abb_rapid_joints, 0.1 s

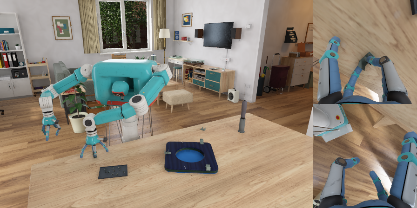R joints 25 60 -31 112 64 -95 106, 386 -367 100, 0 0 -100, 42 -91 0, 37, tips 0 -25 123, 96 0 109, 0 26 123, -94 0 111. L joints 68 2 -80 62 -112 76 115, 414 -57 22, 0 0 -100, 77 64 0, 18, tips 0 15 123, 75 0 122, 0 -16 123, -75 0 122. Torso joints 481. Base. Camera 1389 609 703, -91 -26 -32, -27 96 -2
T_ROB_R: MoveAbsJ [24.8,60.4,-30.8,111.6,64.3,-94.7,106.4], vmax, fine, tool0;
T_ROB_R: g_MoveTo 37.4;
T_ROB_R: Set_thumb [0.0,-25.3,123.4];
T_ROB_R: Set_index [96.0,0.0,108.6];
T_ROB_R: Set_middle [0.0,25.5,123.3];
T_ROB_R: Set_ring [-93.6,0.0,110.9];
T_ROB_L: MoveAbsJ [68.3,1.6,-80.4,61.7,-112.2,76.4,114.6], vmax, fine, tool0;
T_ROB_L: g_MoveTo 17.7;
T_ROB_L: Set_thumb [0.0,14.9,122.9];
T_ROB_L: Set_index [75.4,0.0,122.0];
T_ROB_L: Set_middle [0.0,-16.2,122.8];
T_ROB_L: Set_ring [-74.9,0.0,121.7];
Set_torso [481.3];
Set_base [0.0,0.0,0.0];

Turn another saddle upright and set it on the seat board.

T_ROB_R: g_MoveTo 37.5;
T_ROB_R: Set_thumb [0.0,-25.0,123.3];
T_ROB_R: Set_index [95.6,0.0,108.8];
T_ROB_R: Set_middle [0.0,25.4,123.3];
T_ROB_R: Set_ring [-96.3,0.0,108.2];
T_ROB_L: MoveAbsJ [70.4,4.2,-78.9,66.7,-110.7,79.3,115.6], vmax, fine, tool0;
T_ROB_L: g_MoveTo 3.0;
T_ROB_L: Set_thumb [0.0,8.6,119.8];
T_ROB_L: Set_index [75.0,0.0,122.2];
T_ROB_L: Set_middle [0.0,-7.4,118.9];
T_ROB_L: Set_ring [-75.8,0.0,121.5];
